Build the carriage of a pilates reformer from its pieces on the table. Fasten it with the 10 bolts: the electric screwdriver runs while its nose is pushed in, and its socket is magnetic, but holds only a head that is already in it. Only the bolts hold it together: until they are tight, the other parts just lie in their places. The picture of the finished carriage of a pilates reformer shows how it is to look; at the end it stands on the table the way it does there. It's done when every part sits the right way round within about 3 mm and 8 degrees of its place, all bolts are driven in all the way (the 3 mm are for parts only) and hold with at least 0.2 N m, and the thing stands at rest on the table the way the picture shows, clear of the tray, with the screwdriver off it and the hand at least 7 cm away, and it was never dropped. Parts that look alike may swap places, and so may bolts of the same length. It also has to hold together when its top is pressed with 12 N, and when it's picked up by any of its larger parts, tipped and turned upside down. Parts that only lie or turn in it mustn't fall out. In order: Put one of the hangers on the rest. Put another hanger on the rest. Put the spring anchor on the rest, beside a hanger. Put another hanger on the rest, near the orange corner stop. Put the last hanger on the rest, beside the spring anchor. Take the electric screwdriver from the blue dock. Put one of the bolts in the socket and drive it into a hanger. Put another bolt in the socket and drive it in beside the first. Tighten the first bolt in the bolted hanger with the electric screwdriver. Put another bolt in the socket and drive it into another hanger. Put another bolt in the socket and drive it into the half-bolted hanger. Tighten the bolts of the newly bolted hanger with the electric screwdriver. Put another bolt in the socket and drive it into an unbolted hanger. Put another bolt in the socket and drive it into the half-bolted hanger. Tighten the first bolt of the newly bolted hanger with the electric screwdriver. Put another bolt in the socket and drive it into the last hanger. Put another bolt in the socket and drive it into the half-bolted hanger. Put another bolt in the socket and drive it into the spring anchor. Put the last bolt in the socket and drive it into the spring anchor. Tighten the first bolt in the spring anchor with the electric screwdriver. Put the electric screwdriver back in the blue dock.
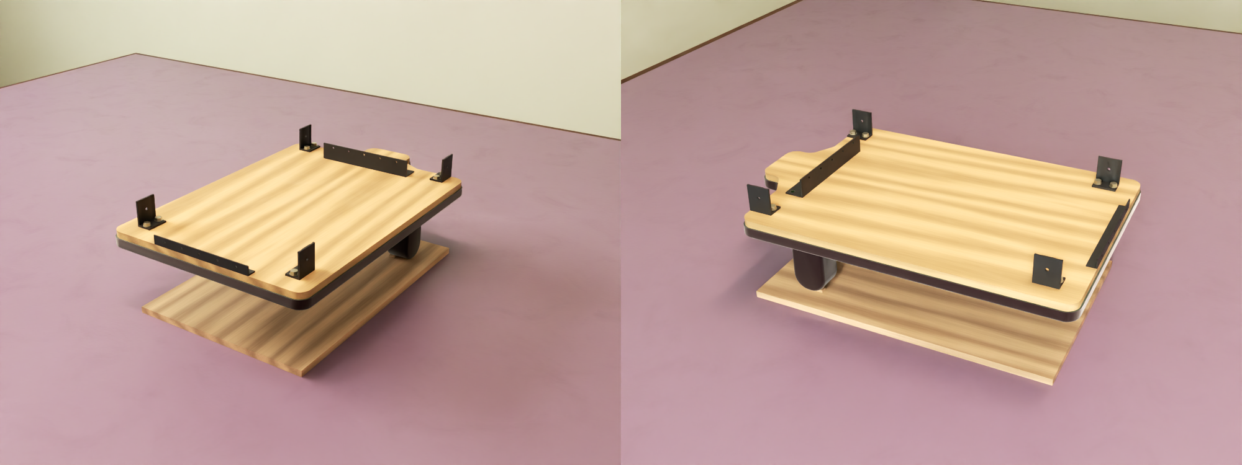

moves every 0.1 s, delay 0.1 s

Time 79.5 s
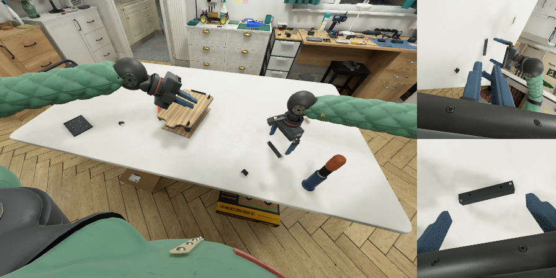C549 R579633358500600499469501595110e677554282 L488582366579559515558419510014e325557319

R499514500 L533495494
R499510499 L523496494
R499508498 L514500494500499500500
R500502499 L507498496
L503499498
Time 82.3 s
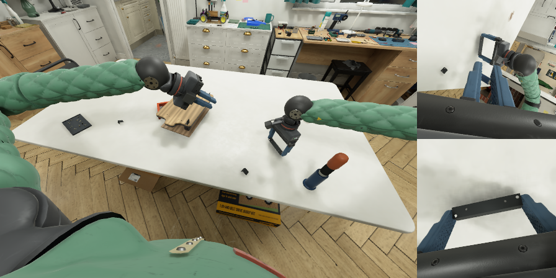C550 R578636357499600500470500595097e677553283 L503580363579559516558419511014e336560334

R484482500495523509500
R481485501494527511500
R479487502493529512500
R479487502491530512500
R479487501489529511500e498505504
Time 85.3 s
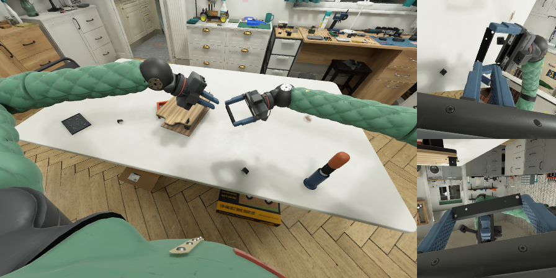C550 R519593365404522481523517404097e668566295 L507582363579560516559420511014e339560338

R494494500489503503500 L512507501
R496495499493502502500 L509505499
R498497499496501501500 L505502498
R499498499
L501499499
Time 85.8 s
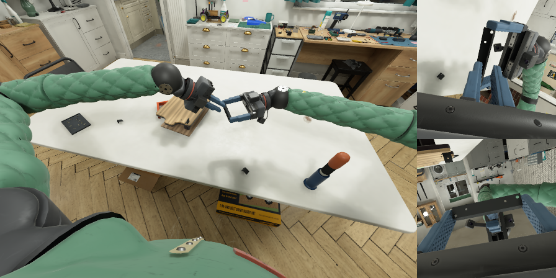C550 R516591365403515482519501402097e667568296 L512586364579560516559420511014e344563342

hold
hold
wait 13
L503500500500500501500
L506502501500500502500
L509504501500500502500
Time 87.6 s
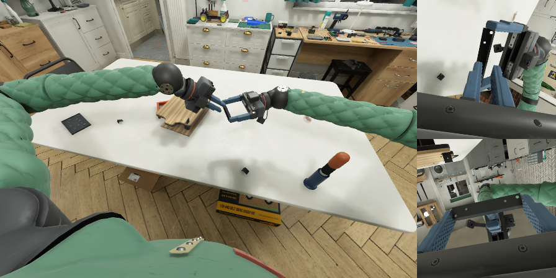C550 R516591365403515482518500402097e667568296 L513586364578560516559420511014e345563343

L511506502500500503500
L510506502
L508504501
L504502499
hold
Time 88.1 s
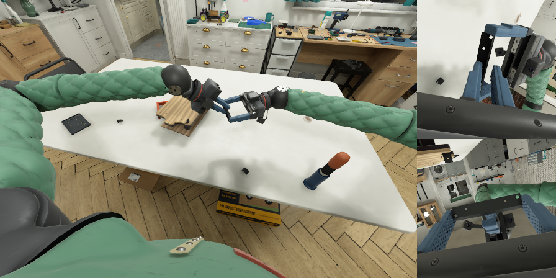C550 R516591365403514482518500402097e666568296 L517589366576563515562422511014e350565347

hold
L500498499500500500485
hold
hold
hold
hold
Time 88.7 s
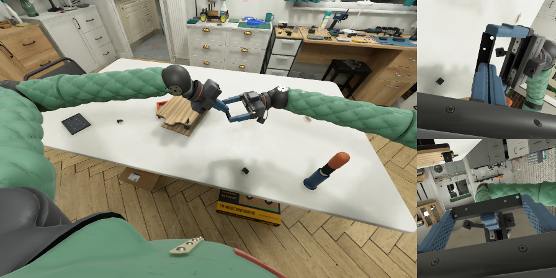C550 R516591365403514482518500402097e667568296 L517590366576563515562422511000e350565348

hold
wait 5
R500499499500500499514
hold
hold
hold
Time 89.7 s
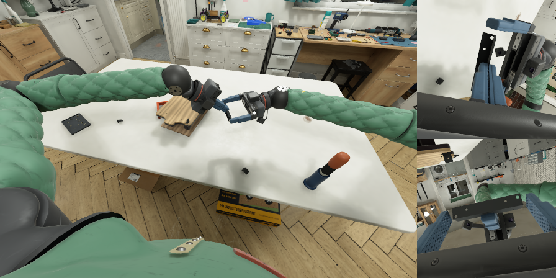C550 R516591365403515482518500402110e667568296 L517589366576563515562422511000e350565348

hold
R504498499 L499498499
R507498499500500500482e500499499 L496497499499500501500
R512497500501500500500 L488497501497498503500
R516496502503499500460 L480498504494495505500
R516495503508498500460 L471503509490492509500
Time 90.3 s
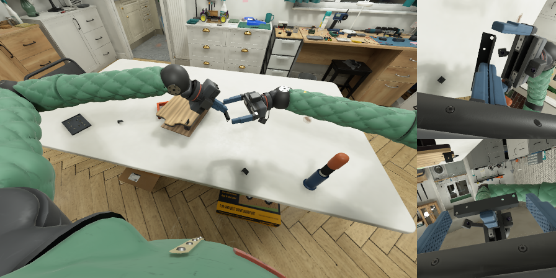C550 R518591366403515482518500402104e668568295 L514590366575564515563424513000e348565346

R513492503514497500460 L465507515487488513500
R507492502521496499460 L459511518485485515500
R500493502527495499471 L455513520484483517500e494488495
R494493502529493499500 L455514519484482518500
R493494502530492498500 L456513519485480519500
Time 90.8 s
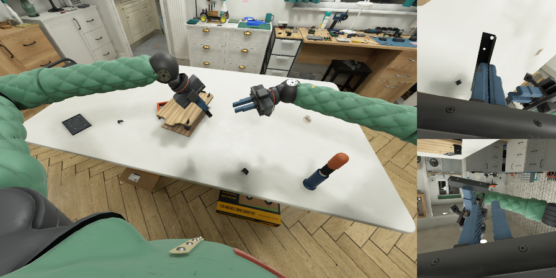C550 R523588368404522482524530408015e669567293 L495595375555583512571446545000e342559341

R493494503530492498500 L457513519487480519500
R493493502530491499500 L457513519489480519500
R493493502530490499500 L458513517491480519500e505494505
R494492502528490499500 L461510515493482518500
R494492502528489498500 L466509513495484515500
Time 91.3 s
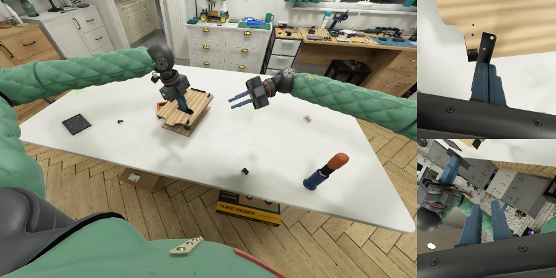C550 R519587370408535482539572442015e666567297 L472604385521598505560483578000e341556340

R494495501527489498500 L474512510496487512500
R494493502524489499500 L482513508498491509500
R495494501521490499500 L489515505499494507500
R497494501518491499500 L495516502499497504500
R498495500514493499500 L499515500
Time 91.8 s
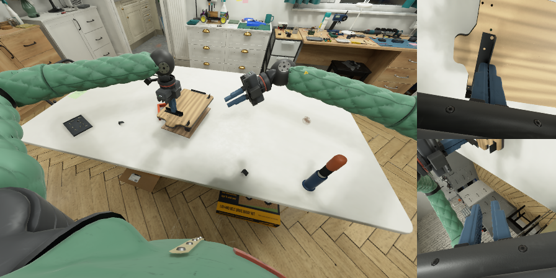C550 R516585371412545483548587485015e663567302 L459611391502600501544498590000e342557340

R499496499510495499500 L500511499
R499497499507497499500 L501507499e503502504
R500498499504498500500e497502505 L501503499
hold
hold
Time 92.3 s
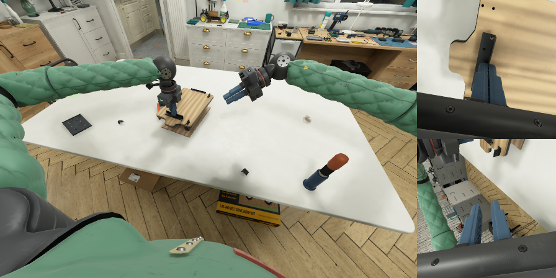C550 R515582372415550483550586509015e662564304 L458616391500600500543500590000e342557341

hold
hold
L501499499
hold
hold
hold
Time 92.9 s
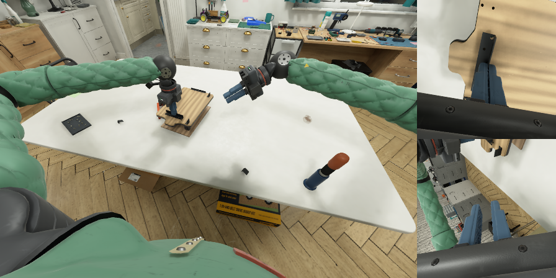C550 R515582372415550483549587509015e662564304 L458616391500600500543500590000e342557341

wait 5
L500499499501500501500
L500501499501500502500
L501503498501500503500
L500504498502501503500
L500503499
L500503499
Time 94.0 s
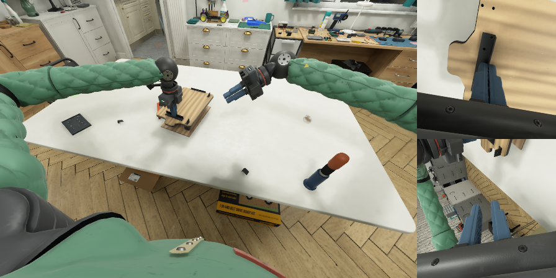C550 R515582372415550483549587509015e662564304 L458617391496600502543500590000e343557342

hold
hold
hold
hold
hold
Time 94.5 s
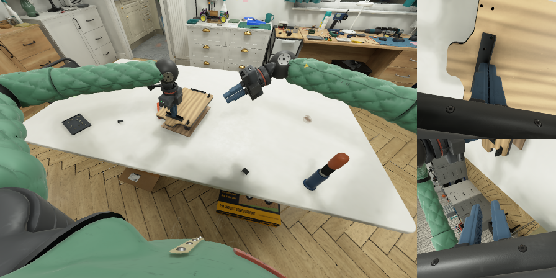C550 R515582372415550483549587509015e662564304 L458618391496600503544499590000e343558342

hold
hold
hold
hold
hold
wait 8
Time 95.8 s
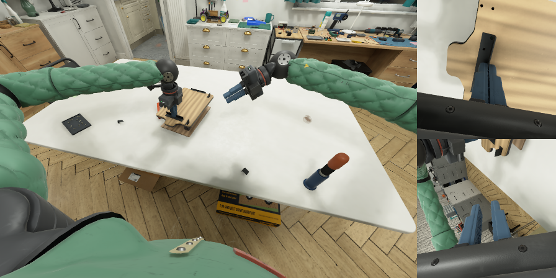C550 R515582372415550483549587509015e662564304 L458618391496600502544500590000e343558342

hold
hold
hold
hold
hold
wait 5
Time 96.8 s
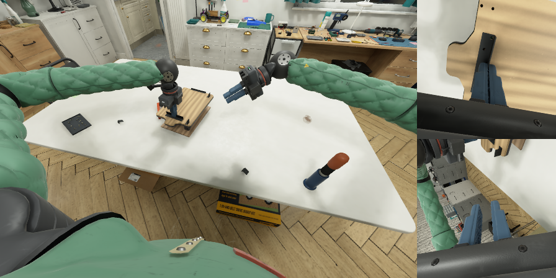C550 R515582372415550483549587509015e662564304 L458618391496600502544500590000e343558342

hold
hold
hold
hold
hold
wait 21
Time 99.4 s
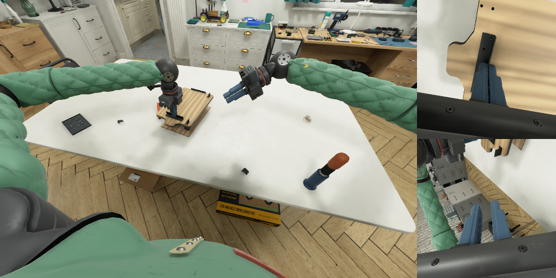C550 R515582372415550483549587509015e662564304 L458618391496600503544500590000e343558342

hold
hold
L501500499500500500514
L501500499500500500513
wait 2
R501499498500500499507 L500497499
R502502494502499497500 L500494499
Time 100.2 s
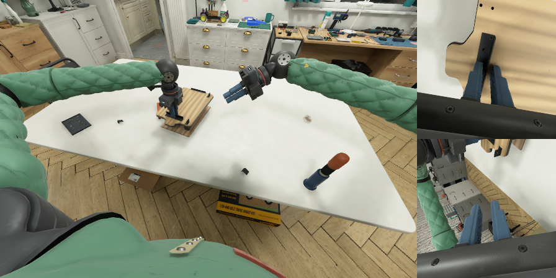C550 R515582372415550483549587509015e662564304 L458619391496600502544500590013e344558342

R504508489505498494516 L500491499
R508516482508496490500 L502486498500501499500e502495503
R512524474511494485504 L504480496501502498504
R516531467513491481500 L507475494502506494500
R518535462515489478500 L512473490503510489500
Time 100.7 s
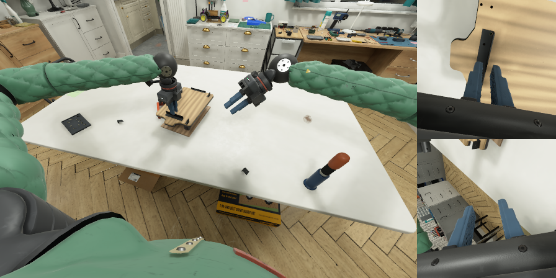C550 R519590363427567486563574524035e664558302 L459612390498600503546498589013e343555341

R519537459514488476500 L517474486505514484500
R520536459513487475500 L520476483507518481500
R521534462512487476500e494479507 L522477482509520479500
R521532465510487477500 L523478481510520478500
R520530467508487478500 L524477480512520477503
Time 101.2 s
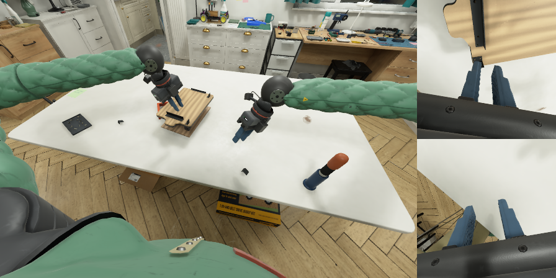C550 R529612342465593493577533554035e665548301 L469601383532594510565470569017e335555332

R517529469507488479500 L524478480514520477500
R513522475505490482500 L524476481516519478500
R510516481503492486500 L522477481516516479495
R507511487502495491500e489496511 L521479482516514481500
R505507491501497495500 L519481483516512483500e492506487
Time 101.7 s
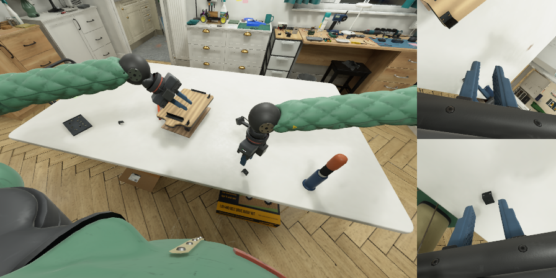C550 R536624330497600499571503570035e660543308 L480590373569571515564431534020e326556320

R503502495501498497500 L515484486513510485500
L511485490510507489500
R500501498500500500500 L508493492507504493500
L505494495505503495500
L503497497
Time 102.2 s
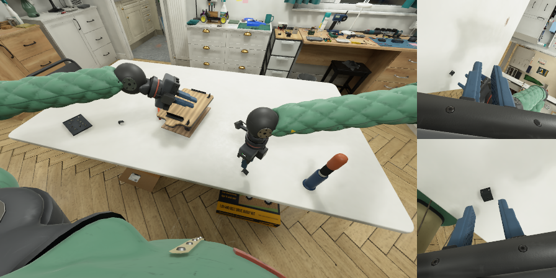C550 R537626328500600500570500571035e658541310 L487583368584552517551415510015e323557314

hold
L501498498
hold
hold
hold
R501499499
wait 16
R500502499
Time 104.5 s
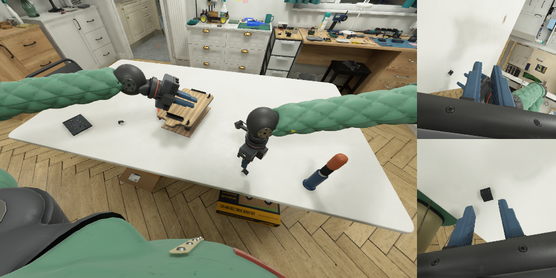C550 R537626328500600500570500571035e658541310 L487583367585551516550414509015e322557314

R499506499500499500500
R498512500500497500500
R498518501500496500500
R498523501500497500500
R498524501500498500500
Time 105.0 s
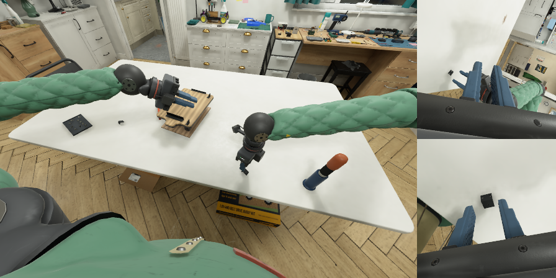C550 R536632329500600499567500574035e657545312 L487583367585551516550414509015e323557314

R499519501e496512504
R501514500500499500500 Le502502503
R501509499e499505501
R501506499 Le502507504
Re499499501
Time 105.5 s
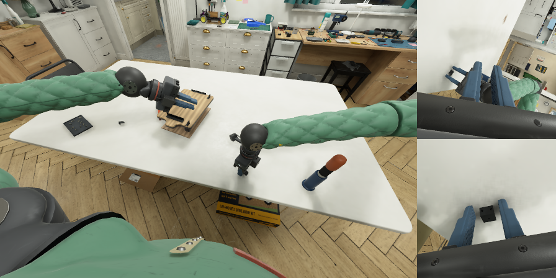C550 R536643329501600499566501575035e655552313 L487585367585551516550414509015e322558314

R501501499 Le502507504
Re499498501
Le502506503
hold
hold
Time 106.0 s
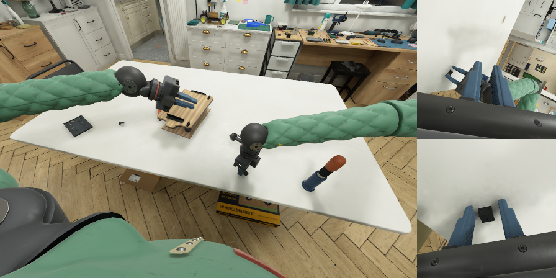C549 R536643330501600499566500575035e655552313 L487584367585551516550414509015e322557314

hold
hold
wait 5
R500499499500500500465
hold
hold
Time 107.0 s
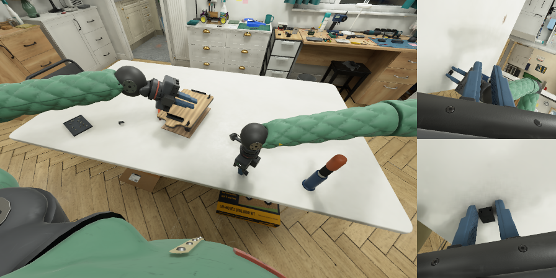C550 R536642330501600499566500575019e655552313 L487584367585551516550414509015e323558314

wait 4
R501495498
R500490499
R499483501500503502500
R497479504499507504500
R494477507498513506500
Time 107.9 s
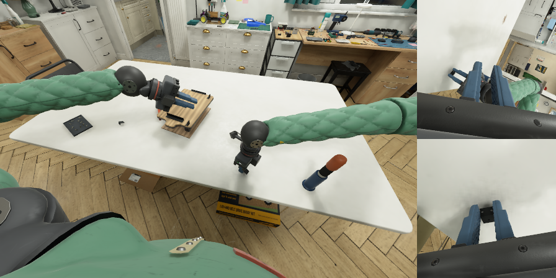C550 R535639330500600499567501574020e656550312 L487584367585551516550414509015e323558314

R491476511496519508500e505498494
R488478515495525511500 Le502502503
R486481517494528512500e507508492
R485484517492530513500 Le502508504
R484479519490530513500e504508495
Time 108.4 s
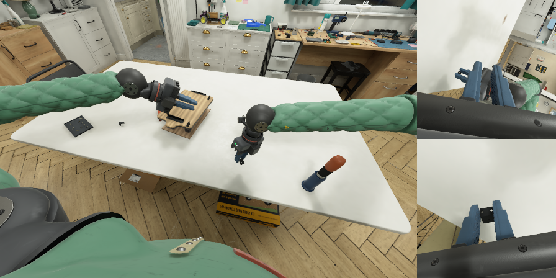C550 R530630337483598495588518544020e659553308 L487586367585551516550414509015e323559314

R484484517488529512500
R484480520487529512500
R484484519486529512500
R485482519485528511500
R485481519483527511500e498510502
